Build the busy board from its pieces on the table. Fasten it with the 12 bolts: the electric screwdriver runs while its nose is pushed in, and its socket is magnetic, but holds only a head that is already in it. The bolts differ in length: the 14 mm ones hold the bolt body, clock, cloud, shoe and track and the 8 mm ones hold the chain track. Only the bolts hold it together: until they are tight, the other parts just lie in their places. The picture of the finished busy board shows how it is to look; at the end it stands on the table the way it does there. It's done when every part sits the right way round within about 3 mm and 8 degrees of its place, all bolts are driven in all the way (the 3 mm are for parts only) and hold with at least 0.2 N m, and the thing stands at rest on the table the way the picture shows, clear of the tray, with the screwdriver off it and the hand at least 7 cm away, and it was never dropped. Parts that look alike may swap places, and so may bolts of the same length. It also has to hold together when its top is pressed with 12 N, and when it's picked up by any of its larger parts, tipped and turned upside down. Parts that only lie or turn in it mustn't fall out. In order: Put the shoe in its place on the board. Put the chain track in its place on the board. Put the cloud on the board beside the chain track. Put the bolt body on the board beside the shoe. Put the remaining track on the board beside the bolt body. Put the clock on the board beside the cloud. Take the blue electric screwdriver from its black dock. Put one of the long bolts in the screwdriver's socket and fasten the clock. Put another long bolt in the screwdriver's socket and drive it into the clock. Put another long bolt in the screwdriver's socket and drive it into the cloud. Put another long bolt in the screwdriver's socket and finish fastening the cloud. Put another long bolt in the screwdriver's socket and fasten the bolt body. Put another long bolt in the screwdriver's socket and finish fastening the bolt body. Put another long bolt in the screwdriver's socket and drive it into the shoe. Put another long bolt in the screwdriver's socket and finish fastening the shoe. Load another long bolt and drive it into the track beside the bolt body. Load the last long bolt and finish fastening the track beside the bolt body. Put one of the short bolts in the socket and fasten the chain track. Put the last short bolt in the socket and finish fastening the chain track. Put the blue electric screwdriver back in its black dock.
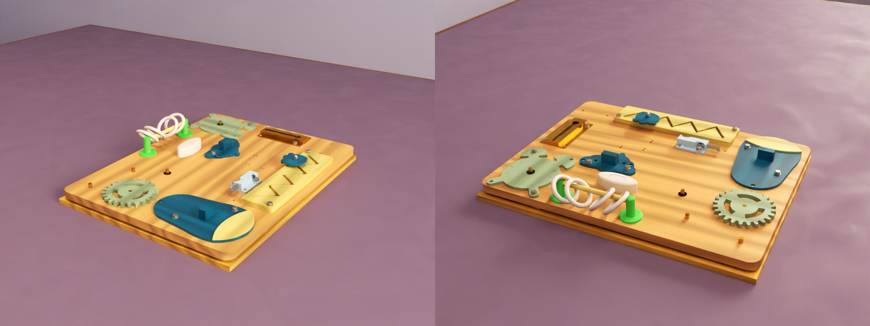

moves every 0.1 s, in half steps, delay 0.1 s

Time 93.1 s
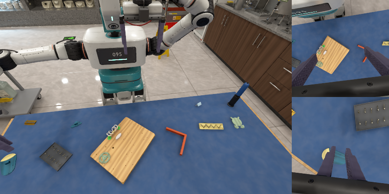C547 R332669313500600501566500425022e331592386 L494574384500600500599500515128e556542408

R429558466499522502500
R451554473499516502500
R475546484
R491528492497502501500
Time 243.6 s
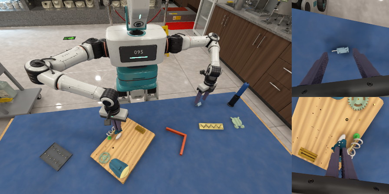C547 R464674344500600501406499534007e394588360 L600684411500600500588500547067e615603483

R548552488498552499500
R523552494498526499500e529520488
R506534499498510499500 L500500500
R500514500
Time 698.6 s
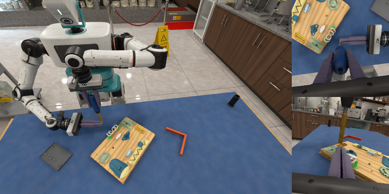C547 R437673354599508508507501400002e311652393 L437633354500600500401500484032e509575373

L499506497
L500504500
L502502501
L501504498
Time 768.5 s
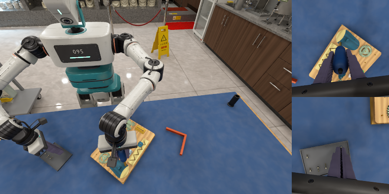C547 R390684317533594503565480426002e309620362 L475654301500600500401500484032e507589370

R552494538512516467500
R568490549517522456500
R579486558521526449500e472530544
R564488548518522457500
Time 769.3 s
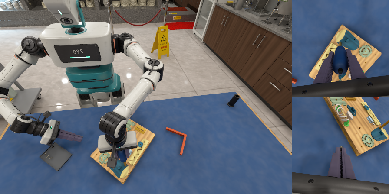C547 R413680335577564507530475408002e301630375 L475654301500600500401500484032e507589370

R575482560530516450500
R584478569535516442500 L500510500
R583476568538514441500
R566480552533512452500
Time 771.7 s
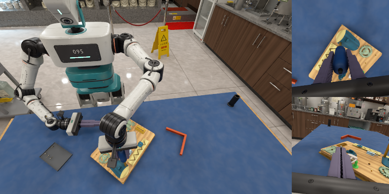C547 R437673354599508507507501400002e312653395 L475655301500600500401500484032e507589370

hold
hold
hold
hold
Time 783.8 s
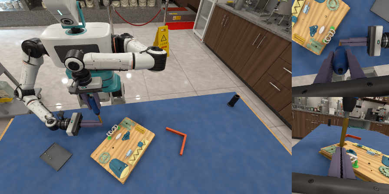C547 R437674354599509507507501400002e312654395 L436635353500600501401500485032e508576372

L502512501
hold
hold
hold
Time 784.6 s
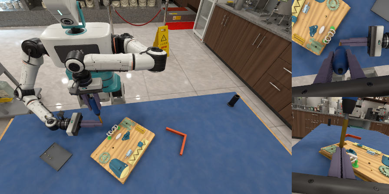C547 R437673354599509507507501400001e312653395 L436635353500600501401500484032e508576372

hold
hold
R500500500
hold
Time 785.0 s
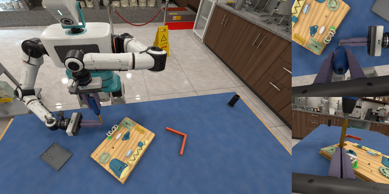C547 R437673354599509507507501400002e312654395 L436635353500600500401500485032e508576372

hold
hold
hold
hold
hold
hold
hold
hold
hold
L500498500
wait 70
R500500500500500500515
R500500500500500500510
hold
hold
hold
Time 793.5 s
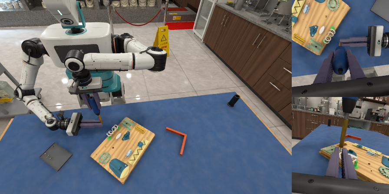C547 R437673354599508507507501400017e312654395 L436635353500600500401500485032e508576372

hold
hold
hold
R497500501 L500494500
R493500500 L500486500
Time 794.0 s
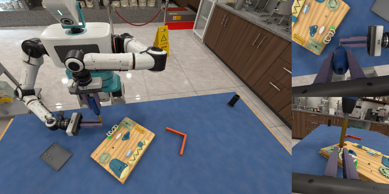C547 R437673354599508507507501400012e312654395 L436635353500600501401500484032e508576372

R484500499 L503478492
R472498499 L510474478
R467500496507502504503 L519486453
R473504487517506514500 L531508427
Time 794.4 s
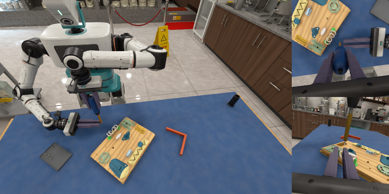C547 R431673354599510507507503400012e308651396 L439631348500600501401500485032e508575372

R472508477530508524500 L536524411
R461514468545512536500 L538526408
R450516463554518545495 L537524410498500499500
R444516461556522546500 L540522409
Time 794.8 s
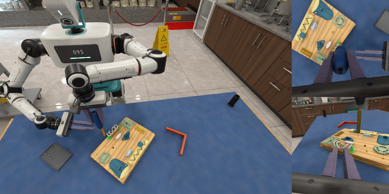C547 R423676347594533504492534406015e298637386 L447636328500600501401500485032e507579371

R447516464553524544500 L540522409
R452514467546526539500 L538524408
R462510473534522532500 L536524407
R475506484522516521500 L535522408
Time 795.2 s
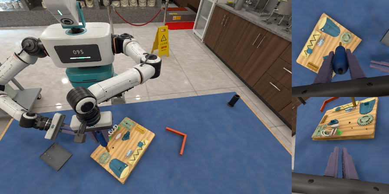C547 R413679340582558504464556426010e295624377 L455642308499600502401500485032e501583367

R480506487518514516500 L529524426
R473506483522518521500 L518530454
R461508475528528530500 L509526479
R450510467534540539500 L503512492
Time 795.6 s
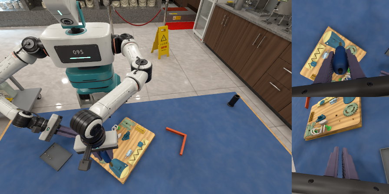C547 R406680336571570503443560443010e295619373 L460648297500600501401500484032e494586364

R450510467533540538500
R462508473524534530500
R473506483516526522500
R480502487511518516500
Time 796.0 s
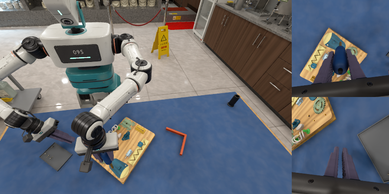C547 R397682330553585501419552472010e298614368 L460649297500600501401500485032e494586364

R475504484511524519500
R461508475518538528500
R448510466519548536500
R441508462516556541500e532478466
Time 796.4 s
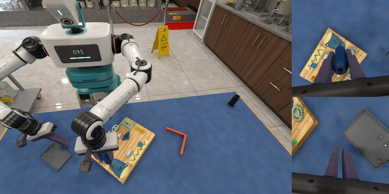C547 R389684324536593500407536501010e301612364 L460648297500600501401500485032e494586364

R439506461512560544500
R440506464511562543500
R451512473508552536500 L500498500
R469522482504532524500
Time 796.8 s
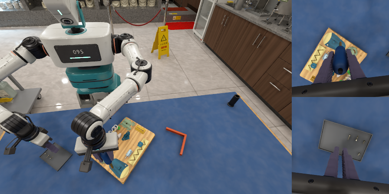C547 R376686317506600499410505544010e309609357 L460649297500600501401500485032e494586364

R484522492501516513500
R494512498
hold
hold
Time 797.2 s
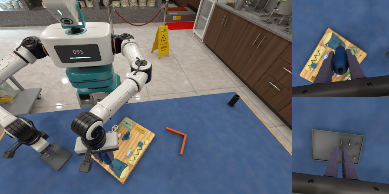C547 R374689316500600500413500550010e312610356 L460648297500600501401500485032e494586364

R500500500
hold
hold
hold
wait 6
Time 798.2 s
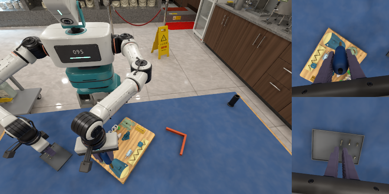C547 R374689316500600500413500550010e311610356 L460648297500600501401500485032e494586364

hold
hold
hold
hold
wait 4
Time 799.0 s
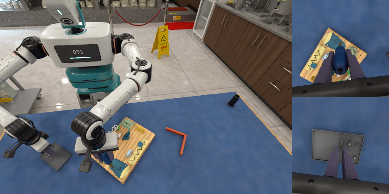C547 R374689316500600500413500550010e311610356 L460648297500600501401500485032e494586364

hold
hold
hold
hold
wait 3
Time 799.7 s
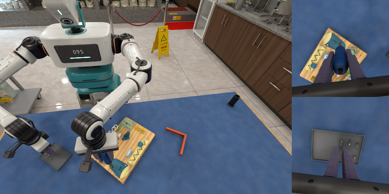C547 R374689316500600500413500550010e311610356 L460648297500600501401500485032e494586364

hold
hold
hold
hold
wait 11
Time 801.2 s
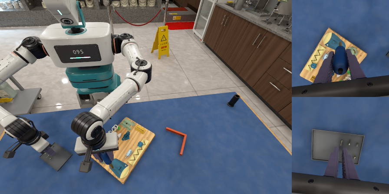C547 R374689316500600500413500550010e311610356 L460648297500600501401500485032e494586364

hold
hold
hold
hold
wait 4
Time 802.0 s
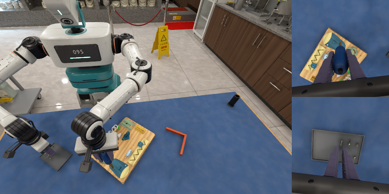C547 R374689316500600500413500550010e311610356 L460648297500600501401500485032e494586364

hold
hold
hold
hold
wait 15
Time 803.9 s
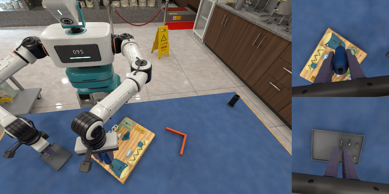C547 R374689316500600500413500550010e311610356 L460648297500600501401500485032e494586364

hold
hold
hold
hold
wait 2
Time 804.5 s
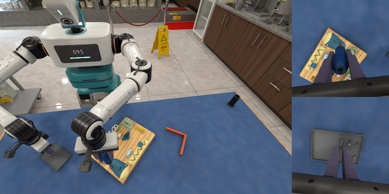C547 R374689316500600500413500550010e311610356 L460648297500600501401500485032e494586364

hold
hold
hold
hold
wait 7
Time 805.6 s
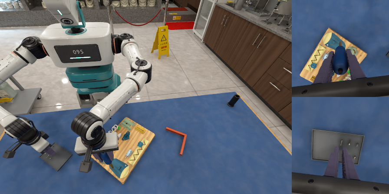C547 R374689316500600500413500550010e311610356 L460648297500600501401500485032e494586364

hold
hold
hold
hold
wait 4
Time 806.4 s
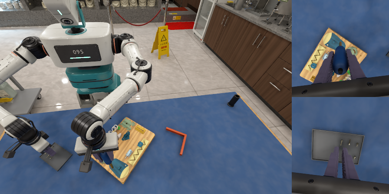C547 R374689316500600500413500550010e311610356 L460648297500600501401500485032e494586364

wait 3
R500502500500502500500
R497512493500508500500 L500506500
R496520488502516501500 L500512500
R497520491502514501500 L500510500
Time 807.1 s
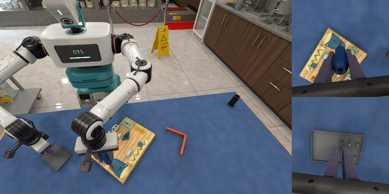C547 R374690315500600500416500554010e312611356 L460650297500600501401500485032e494587364

R499516494500508500500 L500504500
R499512497 L500502500
R498510499 L500502500
L500502500
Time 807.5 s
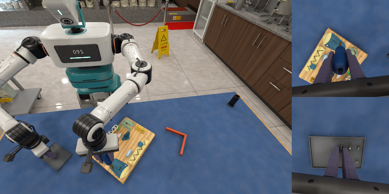C547 R374694314500600501419499558010e313612355 L460651297500600501401500485032e494587364

R499504502500500500497 L500502500
L500502500
L500502500
R500500500
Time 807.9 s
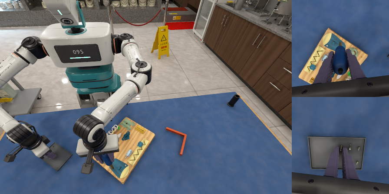C547 R373695314500600501419499558010e313613356 L460652297500600501401500485032e494588364

hold
hold
R498500499
R498500496
R496500495
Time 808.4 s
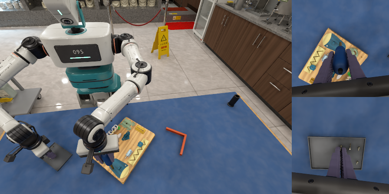C547 R373695314500600501419499558004e313613356 L460652297500600501401500485032e494588364

R496500495
R496500495
hold
hold
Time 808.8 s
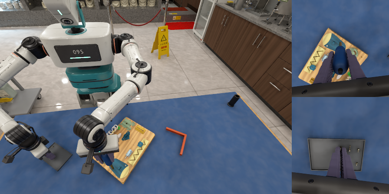C547 R373695313500600501419499558004e313612356 L460652297500600501401500485032e494588364

R500500500500500500495
hold
hold
hold
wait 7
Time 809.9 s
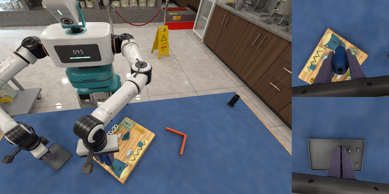C547 R373695313500600501419499558002e313612356 L460652297500600501401500485032e494588364

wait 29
R500492500 L500502500
R502484501498500499500 L500506500
R512476508498490492500 L500508500
R525472516496474483500 L500506500
R546478525494458472500 L500510500
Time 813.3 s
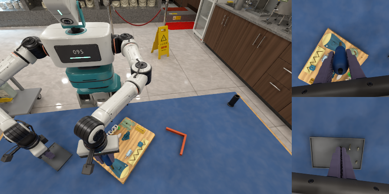C547 R374691314504600500416504553002e310611357 L460653297500600501401500485032e493588364

R561488535493444462500 L500512500
R567490541489438457500
R567488541485438457500
R562488537481444459500
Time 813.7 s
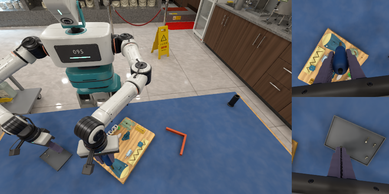C547 R388687322532595500406531513002e303614363 L460654297500600501401500485032e493588364

R554490535481452464500e478510524 L500510500
R539492525486466474500
R524496515489480484500
R525496513488480482500
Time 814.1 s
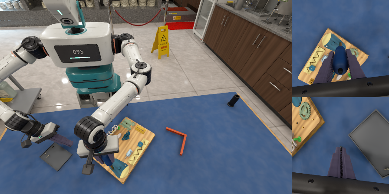C547 R398685328552585502417552479002e299616367 L460654297500600500401500485032e493589364

R535492520484472478500
R548490529473464468500
R558486535464458460500
R552486534466464464500
